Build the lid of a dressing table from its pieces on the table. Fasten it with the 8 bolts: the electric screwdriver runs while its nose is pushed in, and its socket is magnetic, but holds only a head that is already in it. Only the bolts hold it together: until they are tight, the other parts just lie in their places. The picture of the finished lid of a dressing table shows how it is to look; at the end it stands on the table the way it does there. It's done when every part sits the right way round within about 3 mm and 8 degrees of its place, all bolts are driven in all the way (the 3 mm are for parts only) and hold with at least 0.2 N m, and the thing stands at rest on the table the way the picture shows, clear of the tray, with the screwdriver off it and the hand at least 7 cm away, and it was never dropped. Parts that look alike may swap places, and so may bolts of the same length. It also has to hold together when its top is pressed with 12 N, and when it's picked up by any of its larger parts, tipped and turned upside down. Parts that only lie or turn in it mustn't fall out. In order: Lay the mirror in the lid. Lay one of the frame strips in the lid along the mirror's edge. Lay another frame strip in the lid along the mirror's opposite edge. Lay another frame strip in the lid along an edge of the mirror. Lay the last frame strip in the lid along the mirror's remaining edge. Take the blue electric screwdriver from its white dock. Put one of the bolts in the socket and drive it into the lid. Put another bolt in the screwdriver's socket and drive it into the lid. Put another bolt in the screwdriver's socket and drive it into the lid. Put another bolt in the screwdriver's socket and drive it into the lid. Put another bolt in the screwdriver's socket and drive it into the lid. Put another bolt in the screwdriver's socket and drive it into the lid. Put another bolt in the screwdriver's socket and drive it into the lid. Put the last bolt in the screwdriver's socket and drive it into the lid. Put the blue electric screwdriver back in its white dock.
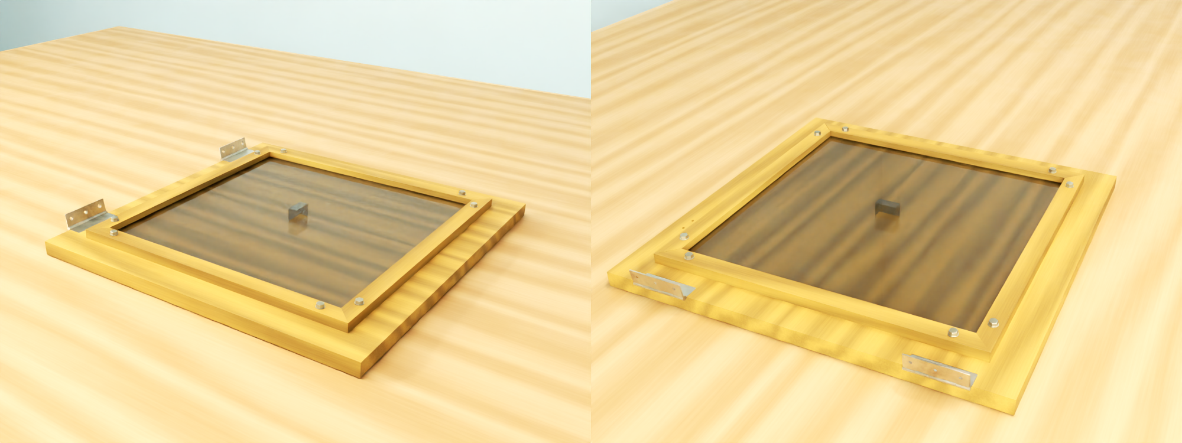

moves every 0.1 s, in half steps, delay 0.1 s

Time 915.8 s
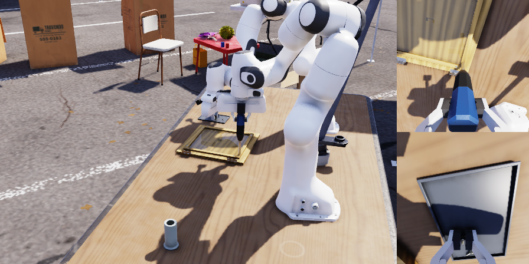C525 R523723768500600500552500585006e593585787 L546680662501600501600499490032e605561586

hold
L501512497
hold
hold
hold
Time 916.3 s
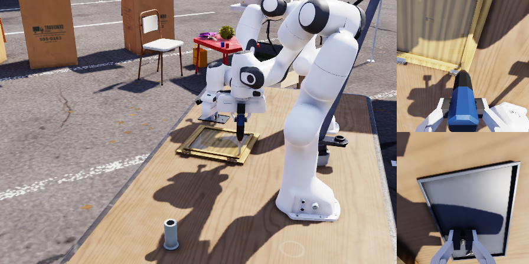C525 R523723768500600500552500585006e593585787 L546680662501600501600499490032e605561586

hold
hold
hold
hold
hold
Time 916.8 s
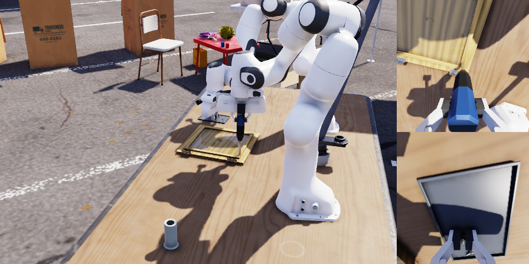C525 R523723768500600500552500585006e593585787 L546680662501600501600499490032e605561586

hold
hold
hold
hold
hold
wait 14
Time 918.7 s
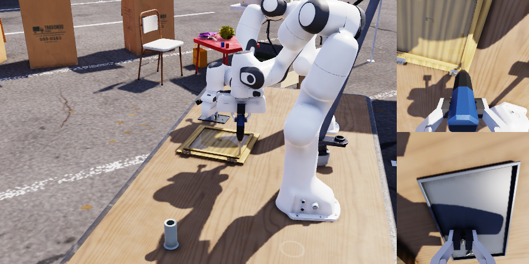C525 R523723768500600500552500585006e593585787 L546680662501600501600499490032e605561586

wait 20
R500500500500500500507 L501508497
L499496498e512502502
L498480501
L496458506
R500496500 L487440516
